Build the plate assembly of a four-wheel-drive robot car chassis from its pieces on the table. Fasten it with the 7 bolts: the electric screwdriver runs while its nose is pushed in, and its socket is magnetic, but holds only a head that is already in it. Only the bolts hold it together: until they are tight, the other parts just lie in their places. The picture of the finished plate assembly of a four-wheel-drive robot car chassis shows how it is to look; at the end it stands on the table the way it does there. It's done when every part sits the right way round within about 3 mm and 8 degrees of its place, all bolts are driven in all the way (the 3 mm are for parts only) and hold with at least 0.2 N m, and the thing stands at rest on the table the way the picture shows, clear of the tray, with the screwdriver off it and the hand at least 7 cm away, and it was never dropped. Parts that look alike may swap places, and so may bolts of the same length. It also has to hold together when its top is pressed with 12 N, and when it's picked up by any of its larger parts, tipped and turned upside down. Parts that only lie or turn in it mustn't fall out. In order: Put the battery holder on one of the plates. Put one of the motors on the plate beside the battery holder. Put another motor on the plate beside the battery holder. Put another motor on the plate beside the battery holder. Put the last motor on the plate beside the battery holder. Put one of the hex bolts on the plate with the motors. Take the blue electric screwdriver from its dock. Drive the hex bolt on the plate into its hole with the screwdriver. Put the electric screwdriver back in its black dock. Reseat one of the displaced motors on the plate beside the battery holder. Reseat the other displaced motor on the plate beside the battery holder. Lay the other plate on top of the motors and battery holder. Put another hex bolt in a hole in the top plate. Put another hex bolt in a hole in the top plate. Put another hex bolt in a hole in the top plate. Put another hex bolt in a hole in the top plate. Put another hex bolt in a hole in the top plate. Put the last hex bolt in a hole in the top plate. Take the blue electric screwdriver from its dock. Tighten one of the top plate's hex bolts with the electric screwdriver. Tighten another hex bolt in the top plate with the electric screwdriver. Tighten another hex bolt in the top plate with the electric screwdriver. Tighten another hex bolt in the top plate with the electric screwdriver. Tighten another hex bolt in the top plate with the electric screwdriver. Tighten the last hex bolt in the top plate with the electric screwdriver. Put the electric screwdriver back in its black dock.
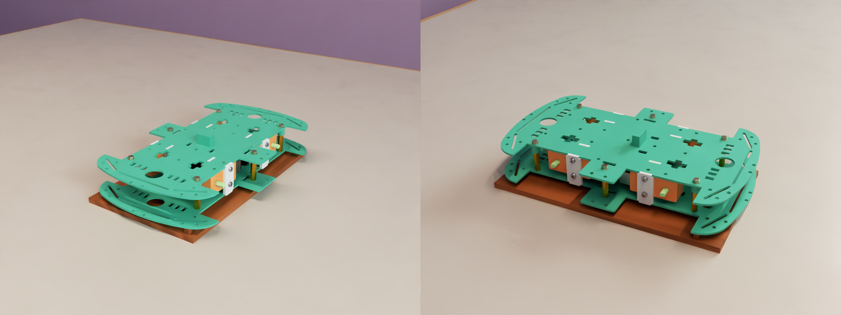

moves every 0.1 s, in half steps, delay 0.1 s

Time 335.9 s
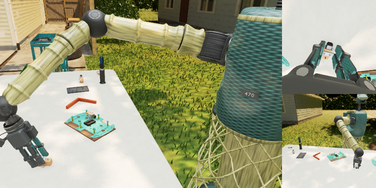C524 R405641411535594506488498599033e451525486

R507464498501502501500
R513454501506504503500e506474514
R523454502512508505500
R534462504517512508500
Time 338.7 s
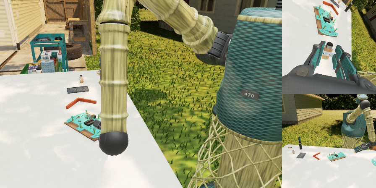C524 R475627425481552583589473537033e491483413

R554508514517508532500e549530423
R553514513516508533500
R551518509514506532500
R546522506512506525500
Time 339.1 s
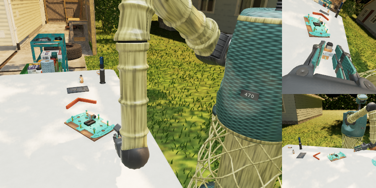C524 R486630428475537590595491530033e502490396

R533530506509504519500
R517536508505502513500
R507534507e498538482
R503526503
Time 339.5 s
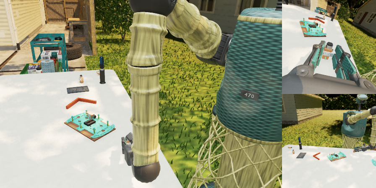C524 R491637429473529592596500528033e506500388

R501514501500500500500
R500506500
hold
hold
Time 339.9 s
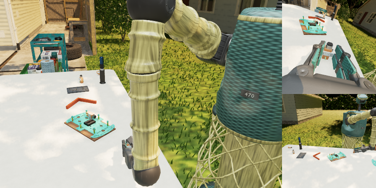C524 R491639429473529592596500528033e505502387

hold
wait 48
R500498500500500500504
R500500500
R500500500500500500507
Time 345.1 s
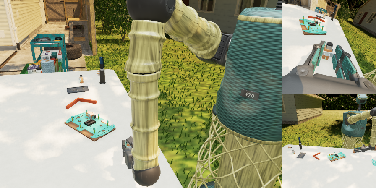C524 R491639429473529592596500528033e505502387

hold
R500500500
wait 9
R500500500
hold
hold
R500500500
hold
hold
hold
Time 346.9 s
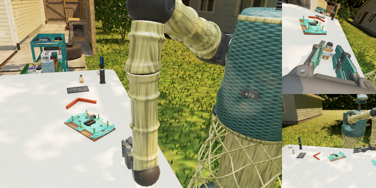C524 R491639429473530592596499528033e505502387

hold
hold
R501500501
hold
hold
R500500500
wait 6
R500500500
R500502500
hold
hold
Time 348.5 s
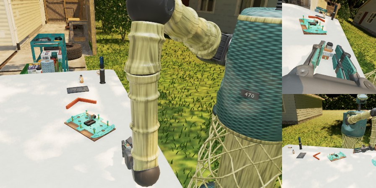C524 R491640429473529592596499528033e505503387

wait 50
R500500500500500500515
hold
R500500500500500500495
hold
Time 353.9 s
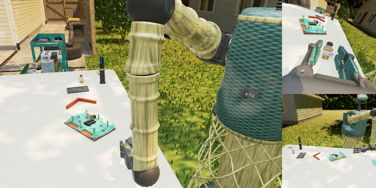C524 R491640429473529592596499528048e505503387

hold
hold
hold
hold
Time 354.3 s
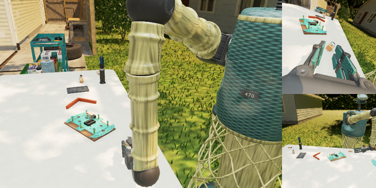C524 R491640429473529592596499528033e505503387

hold
hold
hold
hold
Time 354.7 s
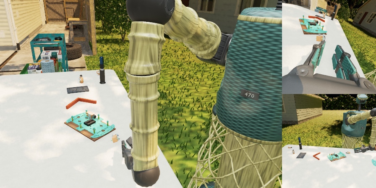C524 R491640429473529592596499528033e505503387

hold
hold
hold
hold
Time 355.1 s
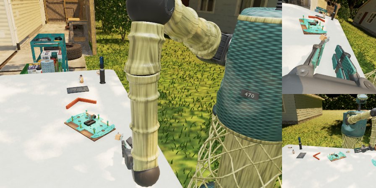C524 R491640429473529592596499528033e505503387

hold
hold
hold
hold
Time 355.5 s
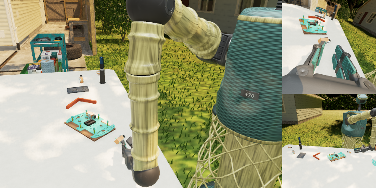C524 R491640429473529592596499528033e505503387

hold
hold
hold
hold
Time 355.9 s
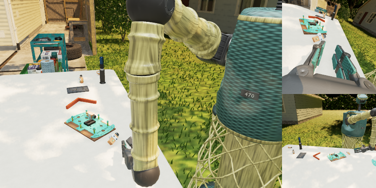C524 R491640429473529592596499528033e505503387

hold
hold
hold
hold
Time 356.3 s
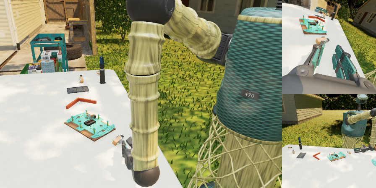C524 R491640429473529592596499528033e505503387

hold
hold
hold
hold
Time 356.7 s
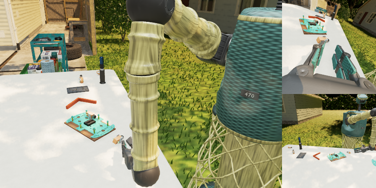C524 R491640429473529592596499528033e505503387

hold
hold
hold
hold
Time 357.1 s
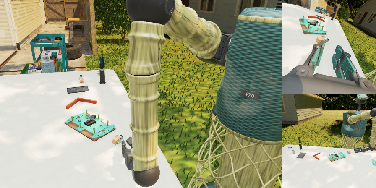C524 R491640429473529592596499528033e505503387

hold
hold
hold
hold
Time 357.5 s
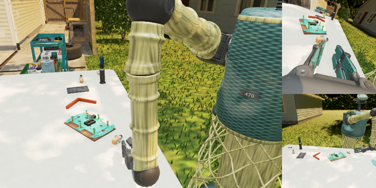C524 R491640429473529592596499528033e505503387

hold
hold
hold
hold
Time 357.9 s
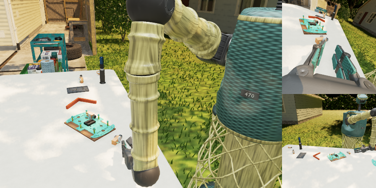C524 R491640429473529592596499528033e505503387

hold
hold
hold
hold
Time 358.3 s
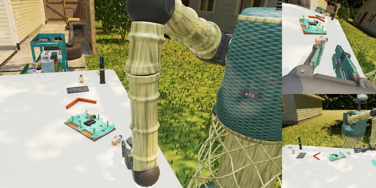C524 R491640429473529592596499528033e505503387

hold
hold
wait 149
R503496500
R500492500
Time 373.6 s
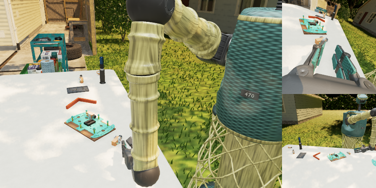C524 R491640429473529592596499528033e505503387

R500480500
R499462499
R497450503500500500513e504452522
R492444515
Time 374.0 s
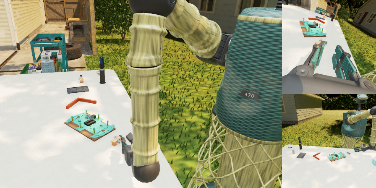C524 R491633429473530592596499528034e506496390

R482448532
R468458550
R458476567e473474538
R447490582
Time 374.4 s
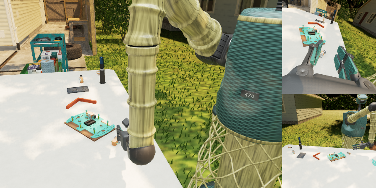C524 R484624439473530592596499528046e504487397

R443498586
R448498577e465498533
R462498560
R475500539
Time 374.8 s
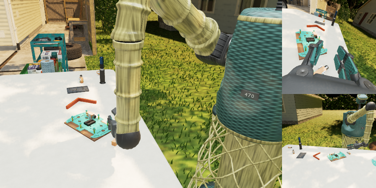C524 R473623456474529592596499528046e496486404

R487500520
hold
hold
R500500500
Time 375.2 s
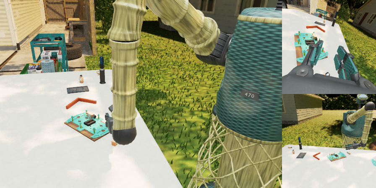C524 R472624459473529592596499528046e495487405

hold
hold
B500500498
R502500507500502500500 B500500492
R501500523500504500500 B500500482
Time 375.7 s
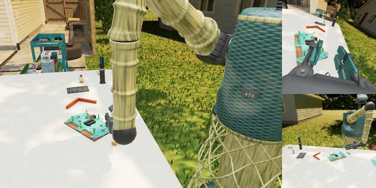C524 R472624459474529592596499528046e495487406

R500500538500506500500 B500500472
R502500545500508500500e480498525 B500500463
R505500545499508501500 B500500455
R508498545500508500500 B500500446
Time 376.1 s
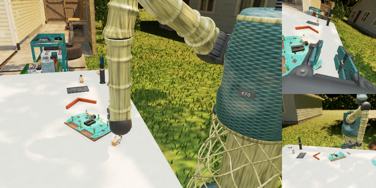C524 R473624482487529595599499514046e487487426

R508498542500508500500 B500500440
R509500538500508500500 B500500433
R510500534500506500500 B500500428
R511500529500506500500e490500523 B500500423
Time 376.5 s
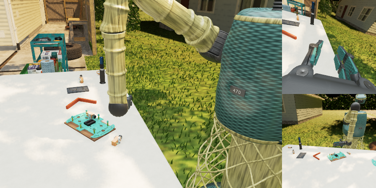C524 R483624520510529595599499489046e481487459

R512498522 B500500420
R511498518500504500500 B500500419
R509498511 B500500418
R506498505 B500500419
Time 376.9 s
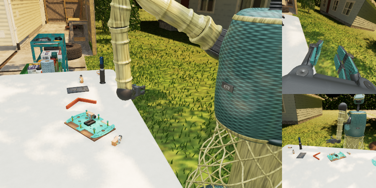C524 R504624557536529589593499463046e484487499

B500500419
R500498497 B500500422
R495500493 B500500426
R487500488500498500500 B500500431
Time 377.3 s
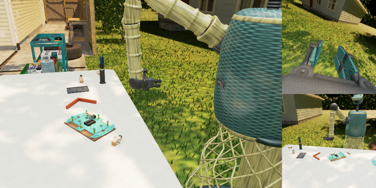C524 R531624585556529578581499442046e497487532

R482498484500496500500 B500500438
R478498483500494500500 B500500444
R474500481501494501500e496500483 B500500452
R469500480501494501500 B500500460
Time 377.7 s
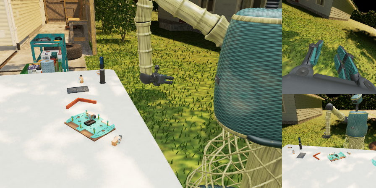C524 R551624599566529569572499431046e511487550

R465500479500492500500 B500500469
R464498478500492500500 B500500478
R461498475500492500500 B500500488
R459500474500492500500e492500476
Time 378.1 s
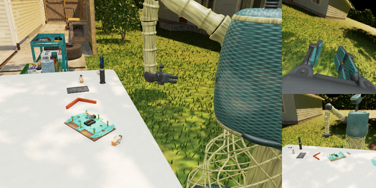C524 R555624601568530567570500428046e515487553

R464500478500492500500
R474500484500494500500
R484500491
hold
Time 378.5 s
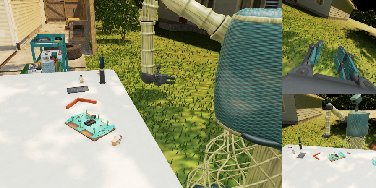C524 R549624597565530570573500432046e514487549

hold
hold
hold
hold
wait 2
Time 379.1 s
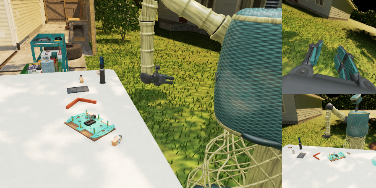C524 R548624597565530570573500432046e514487549

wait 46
R498498496500500503500
R495498490500502506500
R490496478501506511500
R484496467502508518500
R478492456504510525500
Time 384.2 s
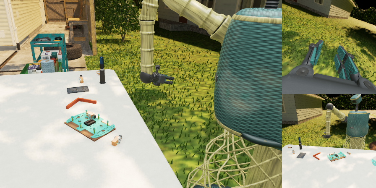C524 R546623594565533568571505430046e515483547

R474488449504512531500e520460483
R471488443504516534500
R473490443504516534500
R475494442504516534500e523462481
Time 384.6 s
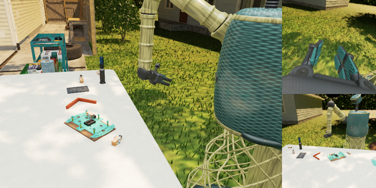C524 R541621583562546564561523424046e520475542

R475494439503518532500
R476496440501520531500
R475494445501520531500
R475494445503520530500e521468486
